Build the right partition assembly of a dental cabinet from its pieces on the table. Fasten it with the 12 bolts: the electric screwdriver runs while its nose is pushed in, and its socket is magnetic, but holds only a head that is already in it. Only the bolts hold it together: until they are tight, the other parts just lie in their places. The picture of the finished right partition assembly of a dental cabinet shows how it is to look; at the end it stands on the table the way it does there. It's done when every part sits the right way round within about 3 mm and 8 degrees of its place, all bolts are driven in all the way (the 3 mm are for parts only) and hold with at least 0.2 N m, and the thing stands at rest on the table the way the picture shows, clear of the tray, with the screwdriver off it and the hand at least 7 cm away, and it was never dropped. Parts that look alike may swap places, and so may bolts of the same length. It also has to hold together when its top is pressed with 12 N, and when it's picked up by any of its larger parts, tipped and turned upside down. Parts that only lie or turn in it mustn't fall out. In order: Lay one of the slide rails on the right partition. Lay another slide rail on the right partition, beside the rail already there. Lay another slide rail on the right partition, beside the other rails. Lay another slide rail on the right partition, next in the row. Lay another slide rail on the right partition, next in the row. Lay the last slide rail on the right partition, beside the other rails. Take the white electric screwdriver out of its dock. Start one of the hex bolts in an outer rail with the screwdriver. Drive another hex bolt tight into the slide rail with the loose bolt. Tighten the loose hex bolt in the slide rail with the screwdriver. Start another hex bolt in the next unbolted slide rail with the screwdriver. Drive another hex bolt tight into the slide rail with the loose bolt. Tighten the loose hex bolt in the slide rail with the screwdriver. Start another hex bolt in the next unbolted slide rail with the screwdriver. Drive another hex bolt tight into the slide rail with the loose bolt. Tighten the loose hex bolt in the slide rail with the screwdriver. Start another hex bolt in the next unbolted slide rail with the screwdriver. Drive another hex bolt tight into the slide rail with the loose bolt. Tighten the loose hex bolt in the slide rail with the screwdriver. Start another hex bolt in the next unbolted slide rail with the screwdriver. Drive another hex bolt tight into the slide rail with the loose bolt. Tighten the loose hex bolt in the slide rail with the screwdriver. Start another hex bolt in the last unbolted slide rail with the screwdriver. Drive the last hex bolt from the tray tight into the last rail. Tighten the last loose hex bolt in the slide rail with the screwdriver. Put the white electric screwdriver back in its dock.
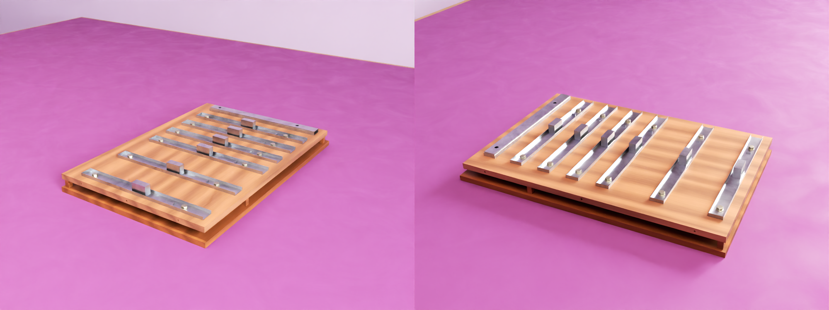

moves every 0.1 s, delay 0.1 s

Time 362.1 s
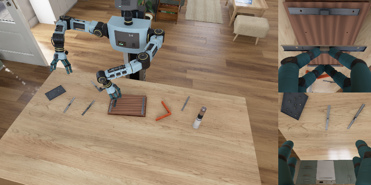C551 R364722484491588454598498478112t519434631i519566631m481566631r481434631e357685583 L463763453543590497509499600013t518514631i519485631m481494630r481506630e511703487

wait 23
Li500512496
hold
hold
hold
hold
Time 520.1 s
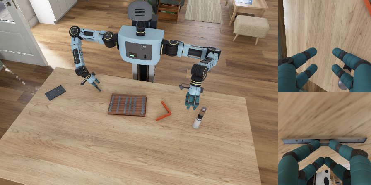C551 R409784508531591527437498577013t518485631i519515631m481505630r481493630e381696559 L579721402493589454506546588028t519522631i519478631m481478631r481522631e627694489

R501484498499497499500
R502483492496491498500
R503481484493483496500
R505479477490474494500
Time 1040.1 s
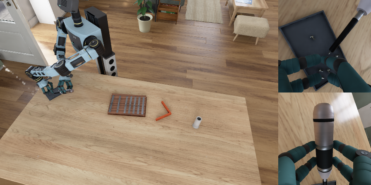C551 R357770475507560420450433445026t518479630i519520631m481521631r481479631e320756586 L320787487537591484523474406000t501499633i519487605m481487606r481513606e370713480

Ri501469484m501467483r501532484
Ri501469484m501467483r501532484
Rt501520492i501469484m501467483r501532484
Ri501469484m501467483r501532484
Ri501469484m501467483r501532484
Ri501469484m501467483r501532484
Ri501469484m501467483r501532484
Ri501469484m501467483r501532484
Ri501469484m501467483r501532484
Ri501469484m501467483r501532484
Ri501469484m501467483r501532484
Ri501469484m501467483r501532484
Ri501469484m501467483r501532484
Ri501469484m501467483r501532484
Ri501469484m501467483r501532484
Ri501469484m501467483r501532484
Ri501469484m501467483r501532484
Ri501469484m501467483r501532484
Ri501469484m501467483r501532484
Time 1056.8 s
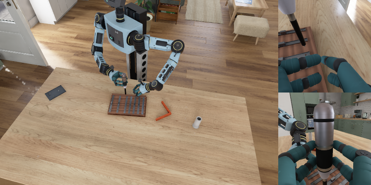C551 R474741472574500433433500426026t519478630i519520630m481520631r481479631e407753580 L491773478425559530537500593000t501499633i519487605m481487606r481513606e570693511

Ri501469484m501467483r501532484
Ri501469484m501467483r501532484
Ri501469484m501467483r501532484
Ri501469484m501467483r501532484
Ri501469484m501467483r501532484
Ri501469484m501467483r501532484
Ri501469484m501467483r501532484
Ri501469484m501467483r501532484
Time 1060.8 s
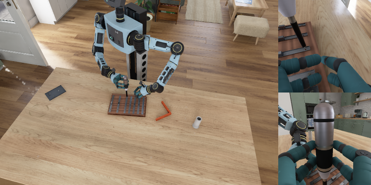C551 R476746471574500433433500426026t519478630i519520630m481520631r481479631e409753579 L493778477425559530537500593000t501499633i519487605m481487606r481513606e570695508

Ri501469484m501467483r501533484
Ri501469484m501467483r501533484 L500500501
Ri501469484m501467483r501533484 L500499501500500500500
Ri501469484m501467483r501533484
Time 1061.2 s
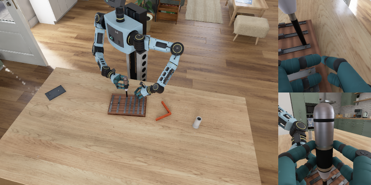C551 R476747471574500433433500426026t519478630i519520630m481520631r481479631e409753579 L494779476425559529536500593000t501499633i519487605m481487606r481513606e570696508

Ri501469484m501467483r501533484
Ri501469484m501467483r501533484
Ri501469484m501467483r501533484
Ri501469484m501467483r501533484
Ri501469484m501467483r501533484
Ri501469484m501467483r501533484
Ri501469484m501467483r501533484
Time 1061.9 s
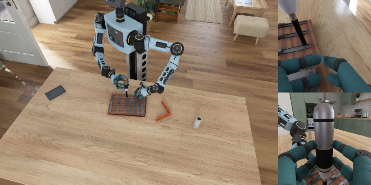C551 R476747471574500433433500426026t519478630i519520630m481520631r481479631e409753579 L494779476425559529537500593000t501499633i519487605m481487606r481513606e569696508

Ri501469484m501467483r501533484
Rt499520493i501469484m501467483r501533484
Ri501469484m501467483r501533484
R500501501i501469484m501467483r501533484
Ri501469484m501467483r501533484
R500502502i501469484m501467483r501533484
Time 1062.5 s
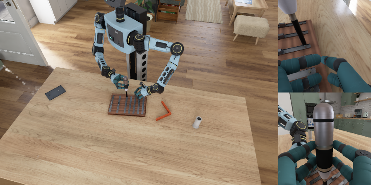C551 R476747471574500433433500426026t518478630i519520630m481520631r481479631e409753579 L494779476425559529537500593000t501499633i519487605m481487606r481513606e569696508

R499502502i501469484m501467483r501532484
Ri501469484m501467483r501532484
R499501501i501469484m501467483r501533484
R500501501i501469484m501467483r501533484
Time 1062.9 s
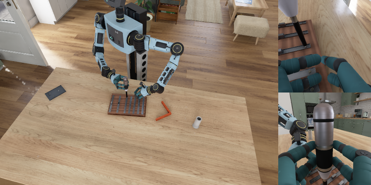C551 R476748471574500433433500426026t518478630i519520630m481520631r481479631e409753580 L494779476425559529537500593000t501499633i519487605m481487606r481513606e569696508

R500501501i501469484m501467483r501533484
R500501501i501469484m501467483r501532484
Ri501469484m501467483r501533484
R500500502i501469484m501467483r501533484
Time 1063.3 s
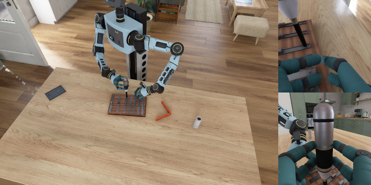C551 R476749471574500433433500426026t518478630i519520630m481520631r481479631e410753580 L494779476425559529537500593000t501499633i519487605m481487606r481513606e569696508

Ri501469484m501467483r501533484
Ri501469484m501467483r501533484
Ri501469484m501467483r501533484
Ri501469484m501467483
Ri501469484m501467483
Ri501469484m501467483
Ri501469484m501467483
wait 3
R501499501
Rt501520492
R501499502
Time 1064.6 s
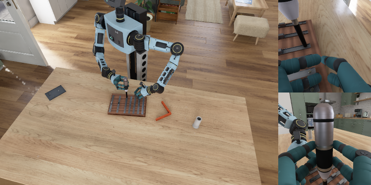C551 R476749471574500433433500426026t518478630i519520630m481520631r481479631e410753580 L494779476425559529537500593000t501499633i519487605m481487606r481513606e569696508

hold
R500499502e496498498
hold
hold
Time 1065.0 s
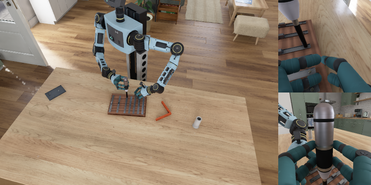C551 R476749471574500433433501426026t519478630i519520630m481520631r481479631e410753580 L494779476425559529537500593000t501499633i519487605m481487606r481513606e569696508

R500500502
hold
hold
R500499501
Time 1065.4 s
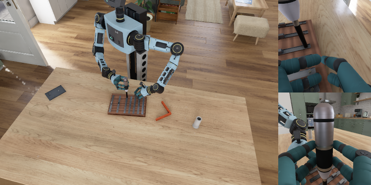C551 R476749471574500433433500426026t519478630i519520630m481520631r481479631e409753580 L494779476425559529537500593000t501499633i519487605m481487606r481513606e569696508

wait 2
Ri501469484m501467483r501533484
Ri501469484m501467483r501533484
Ri501469484m501467483r501533484
Ri501469484m501467483r501533484
Ri501469484m501467483r501533484
Ri501469484m501467483r501533484
Ri501469484m501467483r501533484
R500500502i501469484m501467483r501533484
R500501502i501469484m501467483r501533484
R500502502i501469484m501467483r501533484
R500503501i501469484m501467483r501533484
R500503501t499520493i501469484m501467483r501533484
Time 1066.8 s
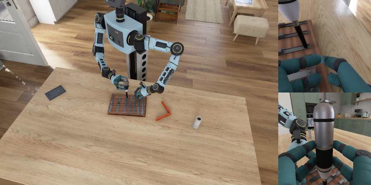C551 R476749471574500433433500426026t519478630i519520630m481520631r481479631e409753580 L494779476425559529537500593000t501499633i519487605m481487606r481513606e569696508

R500503501i501469484m501467483r501533484 L500500501
Ri501469484m501467483r501533484
Ri501469484m501467483r501533484
Ri501469484m501467483r501533484
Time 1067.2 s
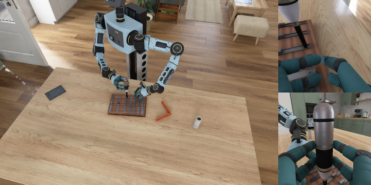C551 R476750471574500433433500426026t518478630i519520630m481520631r481479631e410753580 L494779477425559529537500593000t501499633i519487605m481487606r481513606e569696508

Ri501469484m501467483r501533484
Ri501469484m501467483r501533484
Ri501469484m501467483r501533484
Ri501469484m501467483r501533484
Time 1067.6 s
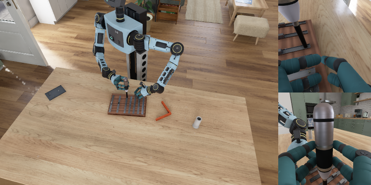C551 R476750471574500433433500426026t518478630i519520630m481520631r481479631e410753580 L494779477425559529537500593000t501499633i519487605m481487606r481513606e569696508

Ri501469484m501467483r501533484
Ri501469484m501467483r501533484
Ri501469484m501467483r501533484
Ri501469484m501467483r501533484
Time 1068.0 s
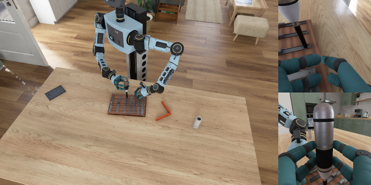C551 R476750471574500433433500426026t518478630i519520630m481520631r481479631e410753580 L494779477425559529537500593000t501499633i519487605m481487606r481513606e569696508

Ri501469484m501467483r501533484
Ri501469484m501467483r501533484
Ri501469484m501467483r501533484
R500502501i501469484m501467483r501533484
Ri501469484m501467483r501533484
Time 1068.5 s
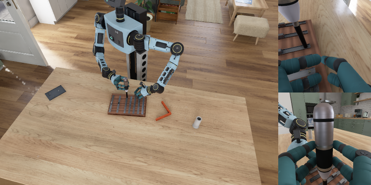C551 R476750471574500433433500426026t518478630i519520630m481520631r481479631e410753580 L494779477425559529537500593000t501499633i519487605m481487606r481513606e569696508

R500500501i501469484m501467483r501533484
R500498501i501469484m501467483r501533484
Ri501469484m501467483r501533484
Ri501469484m501467483r501533484
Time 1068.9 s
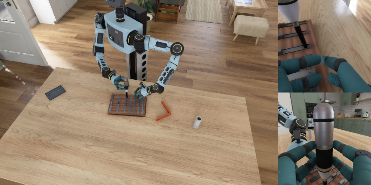C551 R477750471574500433433500426026t518478630i519520630m481520631r481479631e410753580 L494779477425559529537500593000t501499633i519487605m481487606r481513606e569696508

Ri501469484m501467483r501533484
Ri501469484m501467483r501533484
hold
hold
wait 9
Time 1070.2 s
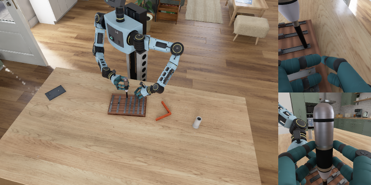C551 R477750471574500433433500426026t518478630i519520630m481520631r481479631e410753580 L494779477425559529537500593000t501499633i519487605m481487606r481513606e569696508

hold
R500500503499500501500
R503499507496500503500
R505499511492500505500
R508500515489500507500
R510501518486500508500
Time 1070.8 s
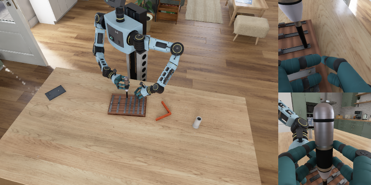C551 R478750473574499433433494426026t518478630i519520630m481520631r481479631e410754581 L494779476425559529537500593000t501499633i519487605m481487606r481513606e569696508

R511502519485500508500
R511503519485500509500
R511504519485500509500
R511504518486500509500
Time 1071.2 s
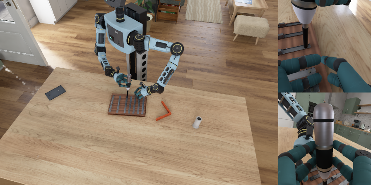C551 R481751479574495433434475429026t518478630i519520630m481520631r481479631e412757586 L494779476425559529537500593000t501499633i519487605m481487606r481513606e569696508

R509504516487500508500
R508500514490499506500t501520492
R505495510
R504489507
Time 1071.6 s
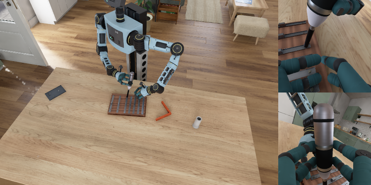C551 R484752484575492434437460433026t518478630i519520630m481520631r481479631e415759591 L494779476425559529537500593000t501499633i519487605m481487606r481513606e569696508

R503484506
R502482505499500500500e488497496
R501487504
hold
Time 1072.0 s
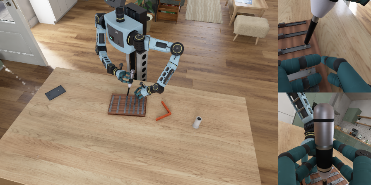C551 R485747486575492434437459434026t519478630i519520630m481520631r481478631e413759591 L494779476425559529537500593000t501499633i519487605m481487606r481513606e569696508

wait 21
Rm501468483
Rm501468483
Rm501468483
Rm501468483r501533483
Rm501468483r501533483
Rm501468483r501533483
Rm501468483r501533483
Rm501468483r501533483
Rm501468483r501533483
Rm501468483r501533483
Rm501468483r501533483
Rm501468483r501533483
Ri501469484m501468483r501533483
Ri501469484m501468483r501533483
Ri501469484m501468483r501533483
Rt499520492i501469484m501468483r501533483
Ri501469484m501468483r501533483
Ri501469484m501468483r501533483
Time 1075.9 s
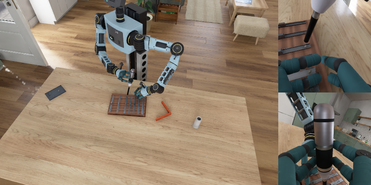C551 R485746486575492434437459434026t519478630i519520630m481520631r481478631e412758591 L494779476425559529537500593000t501499633i519487605m481487606r481513606e569696508

Ri501469484m501468483r501533483
Rm501468483r501533483
Rm501468483r501533483
Rm501468483r501533483
Rm501468483r501533483
Rm501468483r501533483
Rm501468483r501533483
Rm501468483r501533483
Rm501468483r501533483
Rm501468483r501533483
Rm501468483
Rt501520492
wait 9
Rr501533483
Rr501533483
Rr501533483
Rr501533483
Rr501533483
Rr501533483
Rr501533483
Rr501533483
Rr501533483
Rr501533483
Rr501533483
Rr501533483
Rr501533483
Rr501533483
Rr501533483
Rr501533483
Rr501533483
Rm501468483r501533483
Rm501468483r501533483
Rm501468483r501533483
Rm501468483r501533483
Rm501468483r501533483
Rm501468483r501533483
Rm501468483r501533483
Rm501468483r501533483
R500498503m501468483r501533483 L499498501
R500496508499499501500m501468483r501533483 L499493501
R499495516499498503500m501468483r501533483 L498488502499501499500
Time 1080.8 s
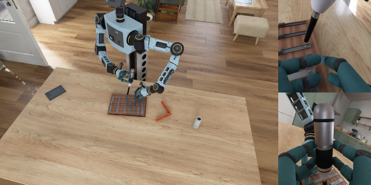C551 R485746486575492434437459434026t519478630i519520630m481520631r481478631e412758591 L494779476425559529537500593000t501499633i519487605m481487606r481513606e569696508

R497497530498495505500m501468483r501533483 L492484504498505498500
R493500543497493508500i501469484m501468483r501533483 L483482506497509495500
R488503553496491510500i501469484m501468483r501533483 L467480510496515492500
R484504558495491511500i501469484m501468483r501533483 L453480514494519490500
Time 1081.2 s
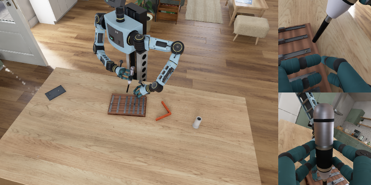C551 R485746494578495438443455432026t519478630i519520630m481520631r481478631e406759595 L492775477428562532541501591000t501499633i519487605m481487606r481513606e569694508

R478505559495490511500i501469484m501468483r501533483 L441482517494521489500
R474505558495489511500i501469484m501468483r501533483 L436485519493521489500
R469506556495489511500i501469484m501468483r501533483 L433488521494520490500
R466507554495489511500i501469485m501468484r501533483 L433491521494519491500
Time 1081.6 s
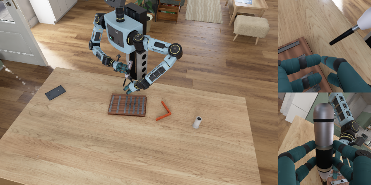C551 R478748513584502446456444429026t519478630i519520630m481520631r481478631e394757608 L474769482445572542560500580000t501499633i519487605m481487606r481513606e563692494

R462508551495489512500i501469485m501468484r501533483 L433493521494518491500
R459508548495488512500i501469485m501468484r501533483 L433495520494517492500
R455509545495488512500i501469484m501468483r501533483 L433497520494517492500
R452510541495488512500i501469484m501468483r501533483e473470534 L433499520494517492500e416513457
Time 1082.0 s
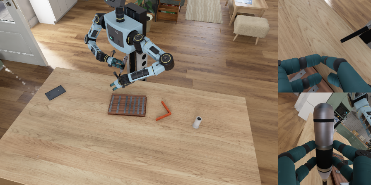C551 R466751530589512456473436428026t519478630i519520630m481520631r481478631e383750622 L453768489464580547576496564000t501499633i519487605m481487606r481513606e546698474

R449511538495488512500i501469485m501468484r501533483 L434502521494517492500
R447511534495488512500i501469485m501468484r501533483 L434505521494517491500
R445512530495488513500i501469485m501468484r501533483 L434508520493517491500
R443513524494488513500i501469485m501468484r501533483 L434510520493518491500
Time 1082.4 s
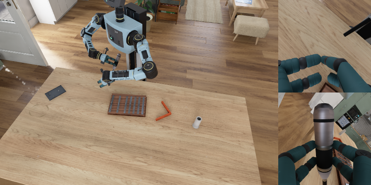C551 R450755543592522466491430429026t519478630i519520630m481520631r481478631e375740633 L431769496482586548587491548000t501499633i519487605m481487606r481513606e516702461

R440514517494487514500i501469485m501468484r501533483 L436513520493518491500e401505513
R440514509494486515500i501469485m501468484r501533483 L440515519494518491500
R441515499494486516500i501469485m501468484r501533483 L446518517494518491500
R446516490494487515500i501469485m501468484r501533483 L454520514494517492500
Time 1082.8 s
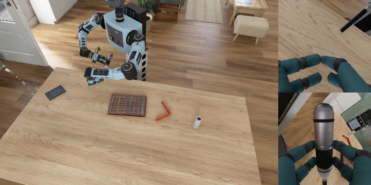C551 R430760550591535478513425435026t519478630i519520630m481520631r481478631e370733637 L409773503502590544594483529000t501499633i519487605m481487606r481513606e483705463

R456514484495489513500i501469485m501468484r501533483 L463521511494516493500
R468510483496491510500i501469485m501468484r501533483 L473519508495513494500
R482505488498495507500i501469485m501468484r501533483 L485513505496509496500
Ri501469485m501468484r501533483
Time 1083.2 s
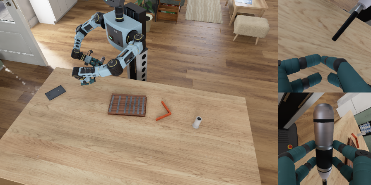C551 R414765547587547487532425442026t519478630i519520630m481520631r481478631e368733629 L396780507519591537596475512000t501499633i519487605m481487606r481513606e461708476

Ri501469485m501468484r501533483
Ri501469485m501468484r501533483
Ri501469485m501468484r501533483
Ri501469485m501468484r501533483
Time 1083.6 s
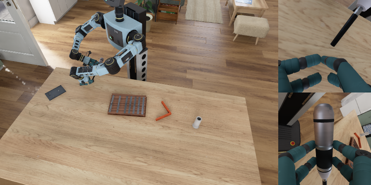C551 R412766545586550488535426443026t519478630i519520630m481520631r481478631e367733627 L394782508522591534596474509000t501499633i519487605m481487606r481513606e457709480

Ri501469485m501468484r501533483
Ri501469485m501468484r501533483 B503498500
Ri501469485m501468484r501533483 B511494500
Ri501469485m501468484r501533483 B521489500
Ri501469485m501468484r501533483 B530484500
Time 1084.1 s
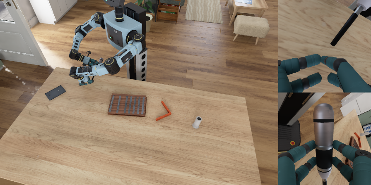C551 R411766545586550488536426443026t519478630i519520630m481520631r481478631e365733626 L393781507521592534596474509000t501499633i519487605m481487606r481513606e455709479

Ri501469485m501468484r501533483 B538480500
Ri501469485m501468484r501533483 B545477500
Ri501469485m501468484r501533483 B549474500
Ri501469485m501468484r501533483 B552472500
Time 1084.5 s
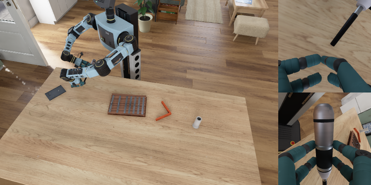C551 R393766539586550488536426443026t519478630i519520630m481520631r481478631e348733621 L374782502522591534596474509000t501499633i519487605m481487606r481513606e437709474

Ri501469485m501468484r501533483 B552472499
Ri501469485m501468484r501533483 B551473499
Ri501469485m501468484r501533483 B548475500
Ri501469485m501468484r501533483 B542478500
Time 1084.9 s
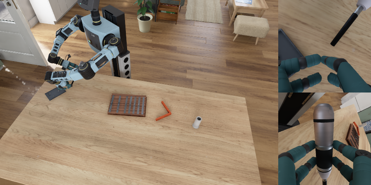C551 R367766533586550488535426443026t519478630i519520630m481520631r481478631e323733614 L349782495522591534596474509000t501499633i519487605m481487606r481513606e412709467

Ri501469485m501468484r501533483 B535481500
Ri501469485m501468484r501533483 B527485500
Ri502469485m501468484r501533483 B518491500
Ri502469485m502468484r501533483 B508496500
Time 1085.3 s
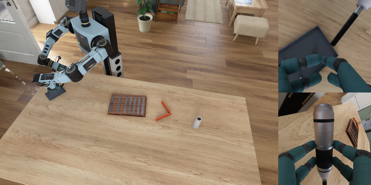C551 R350766528586550488535426443026t519478630i519520630m481520631r481478631e305733609 L331782490522591534596474509000t501499633i519487605m481487606r481513606e395709462

Ri502469485m502468484r502533483
Ri502469485m502468484r502533483
Ri502469485m502468484r502533483
Rt499520493i502469485m502468484r502533483
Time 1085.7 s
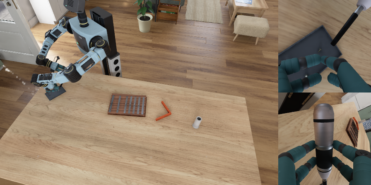C551 R348766527586550488536426443026t519478630i519520630m481520631r481478631e303733609 L330781489521592534596474509000t501499633i519487605m481487606r481513606e393709461

Ri502469485m502468484r502533483
Ri502469485m502468484r502533483
Rt500521492i502469485m502468484r502533483
Ri502469485m502468484r502533483
